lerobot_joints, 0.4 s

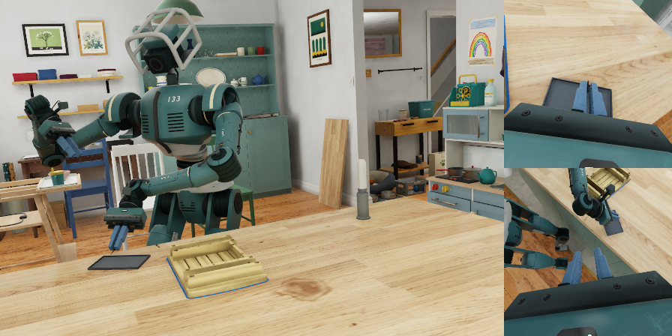R joints 45 52 -21 120 105 -96 135, 375 -173 303, 0 64 -77, 97 17 15, 24. L joints 58 22 -96 100 3 -87 -75, 522 77 58, 80 17 -57, 23 -97 4, 7. Torso joints 387. Base. Camera 1469 937 447, -90 -40 -16, -39 92 -8
{"right_j1.pos": 45.4, "right_j2.pos": 52.3, "right_j3.pos": -20.5, "right_j4.pos": 120.1, "right_j5.pos": 105.5, "right_j6.pos": -95.9, "right_j7.pos": 135.2, "right_grip.pos": 22, "left_j1.pos": 58.3, "left_j2.pos": 22.5, "left_j3.pos": -95.7, "left_j4.pos": 99.8, "left_j5.pos": 2.6, "left_j6.pos": -86.8, "left_j7.pos": -75.3, "left_grip.pos": 6, "t1.pos": 387.3, "forward.pos": 0.0, "left.pos": 0.0, "turn_left.pos": 0.0}

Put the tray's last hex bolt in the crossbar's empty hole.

{"right_j1.pos": 45.5, "right_j2.pos": 52.2, "right_j3.pos": -20.5, "right_j4.pos": 120.1, "right_j5.pos": 105.5, "right_j6.pos": -96.0, "right_j7.pos": 135.3, "right_grip.pos": 22, "left_j1.pos": 62.5, "left_j2.pos": 42.5, "left_j3.pos": -85.8, "left_j4.pos": 110.3, "left_j5.pos": 30.3, "left_j6.pos": -74.7, "left_j7.pos": -82.2, "left_grip.pos": 0, "t1.pos": 386.4, "forward.pos": 0.0, "left.pos": 0.0, "turn_left.pos": 0.0}
